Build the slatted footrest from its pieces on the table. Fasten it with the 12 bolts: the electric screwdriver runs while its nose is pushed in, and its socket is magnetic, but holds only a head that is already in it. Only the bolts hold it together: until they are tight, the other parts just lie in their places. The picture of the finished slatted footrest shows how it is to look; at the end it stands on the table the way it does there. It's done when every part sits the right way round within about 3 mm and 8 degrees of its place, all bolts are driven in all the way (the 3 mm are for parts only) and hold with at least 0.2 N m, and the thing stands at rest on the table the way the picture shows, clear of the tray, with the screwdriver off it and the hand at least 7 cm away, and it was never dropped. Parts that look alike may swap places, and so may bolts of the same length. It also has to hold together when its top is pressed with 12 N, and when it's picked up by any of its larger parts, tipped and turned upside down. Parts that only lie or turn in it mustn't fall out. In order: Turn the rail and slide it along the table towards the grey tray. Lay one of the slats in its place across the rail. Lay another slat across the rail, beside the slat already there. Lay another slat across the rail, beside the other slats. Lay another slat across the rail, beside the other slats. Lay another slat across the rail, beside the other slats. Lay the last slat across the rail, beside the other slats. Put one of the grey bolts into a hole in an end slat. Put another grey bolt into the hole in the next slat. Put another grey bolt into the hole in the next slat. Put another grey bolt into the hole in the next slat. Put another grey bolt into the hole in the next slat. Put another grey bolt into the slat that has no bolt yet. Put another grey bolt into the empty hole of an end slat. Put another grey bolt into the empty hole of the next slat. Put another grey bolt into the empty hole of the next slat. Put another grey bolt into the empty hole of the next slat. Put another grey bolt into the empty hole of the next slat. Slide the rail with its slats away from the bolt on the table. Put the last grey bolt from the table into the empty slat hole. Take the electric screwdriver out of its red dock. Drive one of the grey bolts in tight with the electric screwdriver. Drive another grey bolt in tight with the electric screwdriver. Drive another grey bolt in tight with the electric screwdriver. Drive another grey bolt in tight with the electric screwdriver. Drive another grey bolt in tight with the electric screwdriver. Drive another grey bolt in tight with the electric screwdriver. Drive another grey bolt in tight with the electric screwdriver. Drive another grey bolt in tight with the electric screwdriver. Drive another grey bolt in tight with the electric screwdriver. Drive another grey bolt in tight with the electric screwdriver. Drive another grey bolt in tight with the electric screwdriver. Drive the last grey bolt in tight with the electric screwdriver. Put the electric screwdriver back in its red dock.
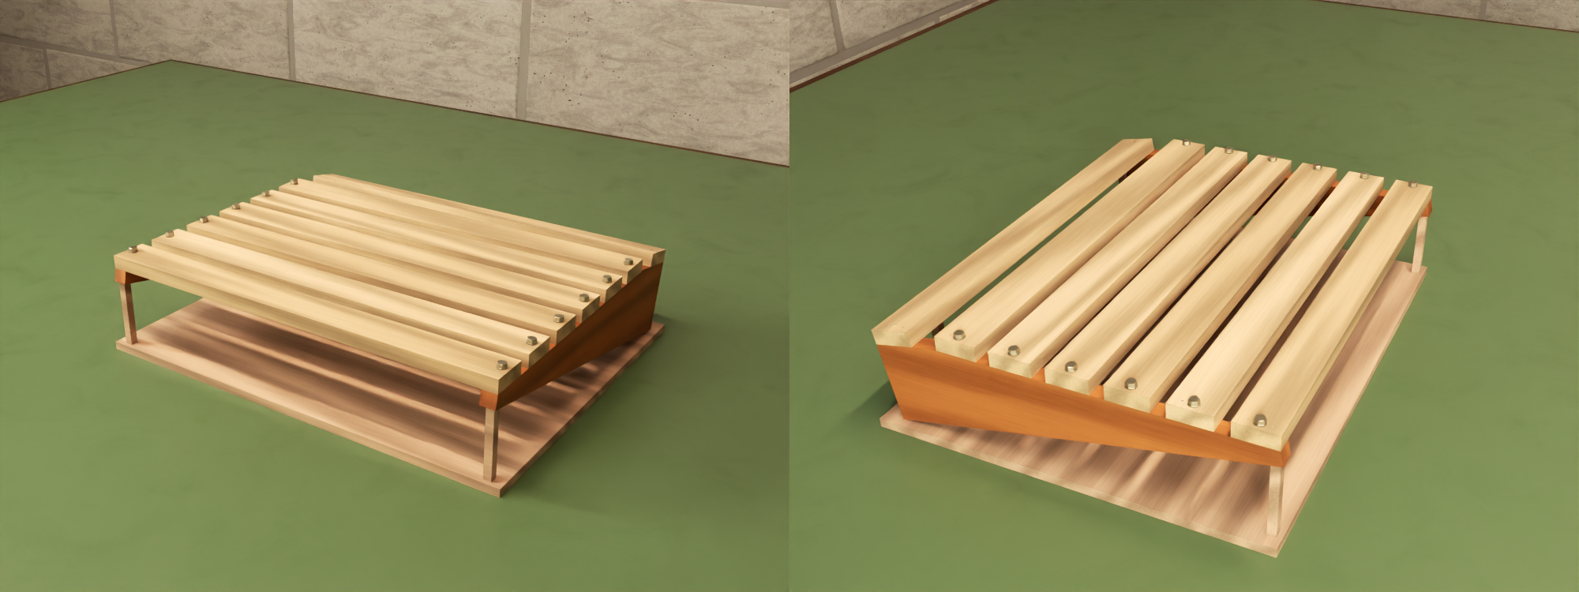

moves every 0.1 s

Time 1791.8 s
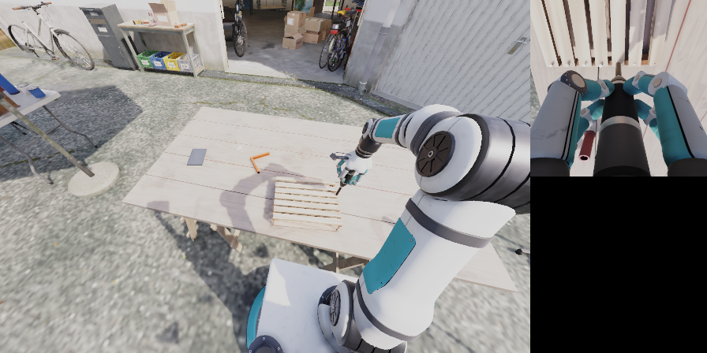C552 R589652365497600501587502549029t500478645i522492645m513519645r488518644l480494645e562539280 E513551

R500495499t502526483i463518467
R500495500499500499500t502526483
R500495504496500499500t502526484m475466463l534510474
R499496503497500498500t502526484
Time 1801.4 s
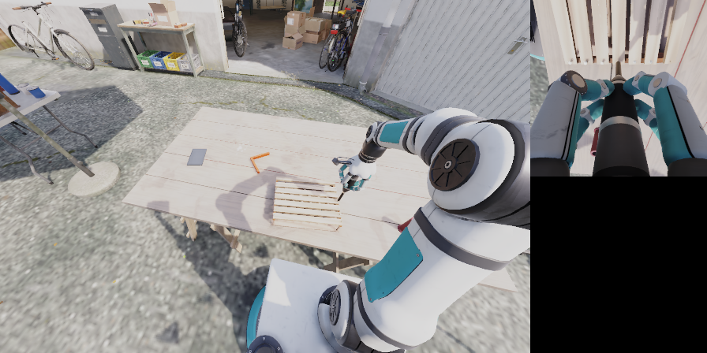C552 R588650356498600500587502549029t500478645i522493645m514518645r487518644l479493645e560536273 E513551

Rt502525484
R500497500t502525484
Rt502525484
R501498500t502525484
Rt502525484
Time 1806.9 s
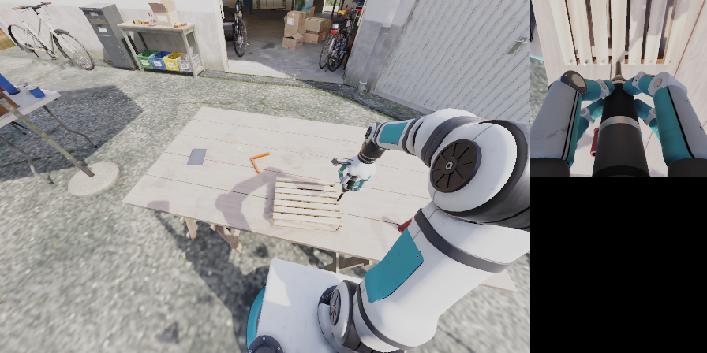C552 R588651356498600501587501549029t500478645i522493645m513518645r487517644l480493645e560536273 E513551

Rt502525484m475466464
R501499499t502525484
Rt502525484
Rt502525484m476467465l532512474
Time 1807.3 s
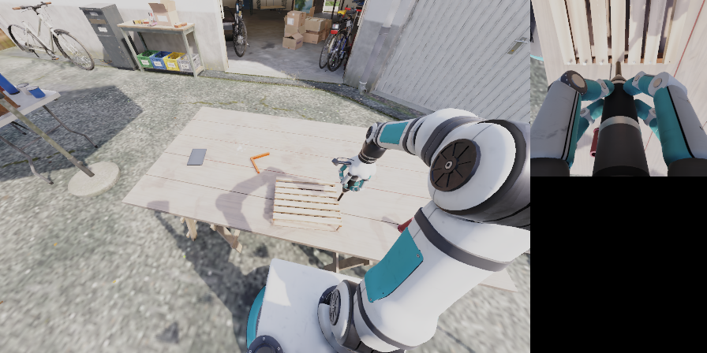C552 R588651356498600501587502549029t500478645i522493645m513518645r487517644l479493645e560536273 E513551

Rt502525484
Rt502525484
Rt502525484m476466464
Rt502525484
R501500499t502525484m476467465
R501502499t502525484
R501503499t502525484
R500503499t502525484
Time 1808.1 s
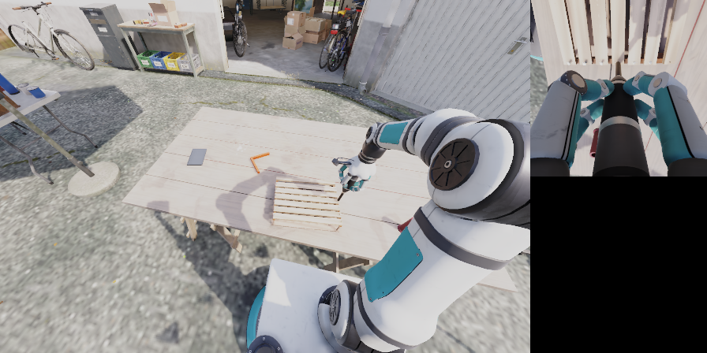C551 R588651356497600501587502549029t500478645i522493645m514518645r487517644l479493645e560536273 E513551

R500503499t502525484
Rt502525484
Rt502525484r525471470
Rt502525484
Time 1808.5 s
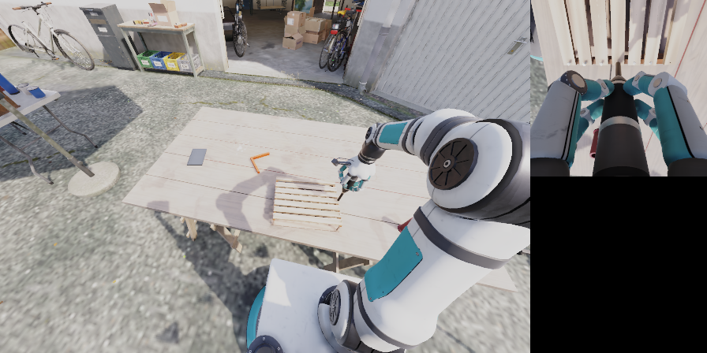C551 R588651356497600500587502549029t500478645i522493645m513518645r487517644l479493645e560536274 E513551

R501503499t502525484
Rt502525484l532512475
Rt502525484
Rt502525484
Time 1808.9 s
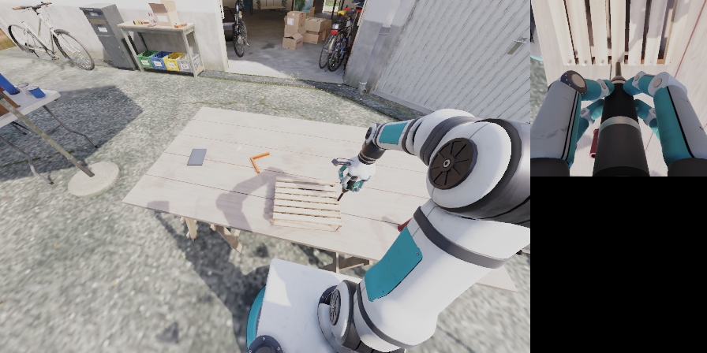C551 R588652356497600500587502549029t500478645i522493645m513518645r487517644l479493645e561536274 E513551

Rt502525484
Rt502525484
Rt502525484
Rt502525484
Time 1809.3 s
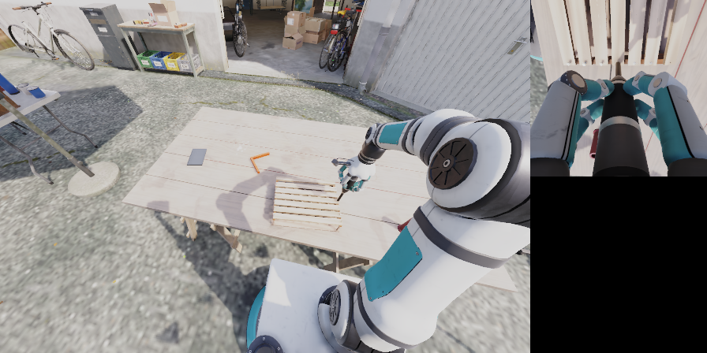C551 R588652356497600500587502549029t500478645i522493645m513518645r487517644l479493645e561536274 E513551

R501503498t502525484
Rt502525484
Rt502525484m476467466
R500503499t502525484
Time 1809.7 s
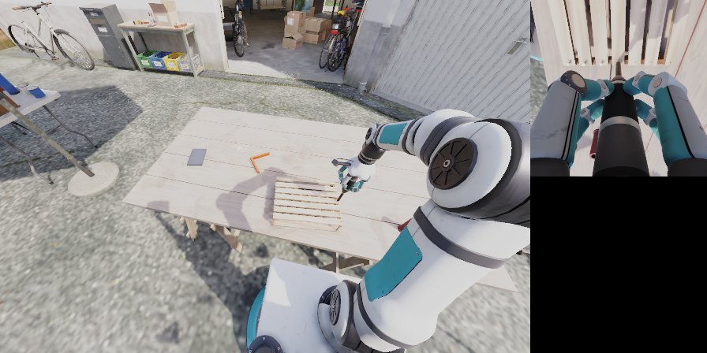C551 R588652356497600501587502549029t500478645i522493645m514518645r487517644l479493645e561536274 E513551

Rt502525484
Rt502525484
Rt502525484
Rt502525484
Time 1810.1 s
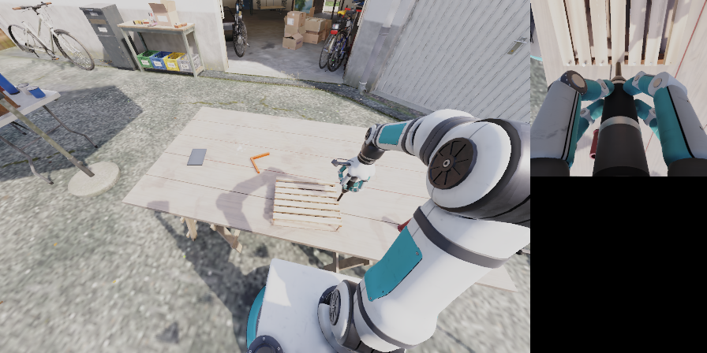C551 R588652356497600500587502549029t500478645i522493645m514518645r487517644l479493645e561536274 E513551

R501503499t502525484
Rt502525484l532511475
Rt502525484
Rt502525484m475467465
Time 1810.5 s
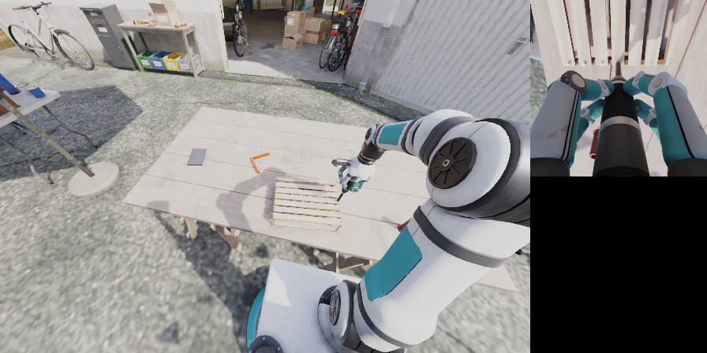C551 R588652356497600500587502549029t500478645i522493645m514518645r487517644l479493645e561536274 E513551

R501503499t502525484
Rt502525484
Rt502525484m476467466
R500503499t502525484
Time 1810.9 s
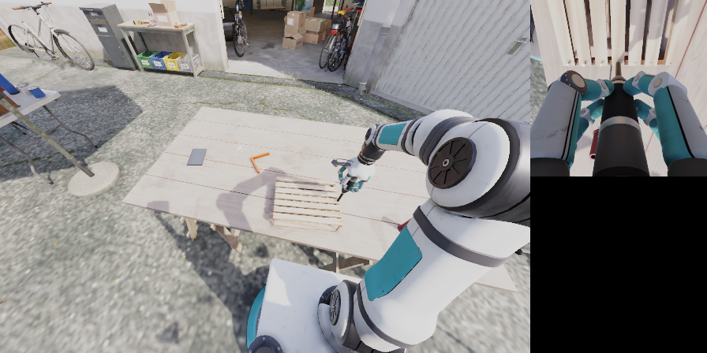C551 R588652356497600500587502549029t500478645i522493645m513518645r487517644l479493645e561536274 E513551

Rt502525484
Rt502525484m476467465
R501503499t502525484
Rt502525484
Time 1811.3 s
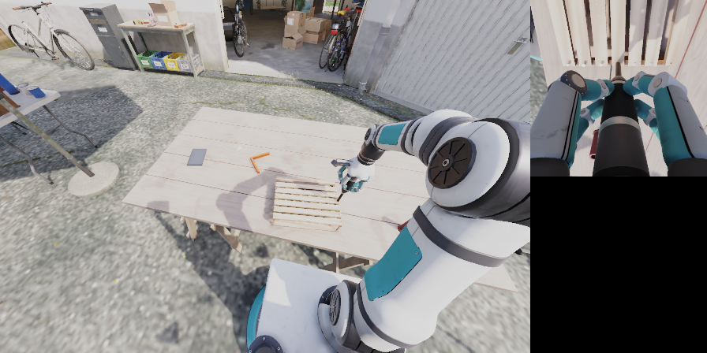C551 R588653356497600500587502549029t500478645i522493645m513518645r487517644l479493645e561536274 E513551

R501503499t502525484m476467466
Rt502525484
R501503499t502525484
Rt502525484
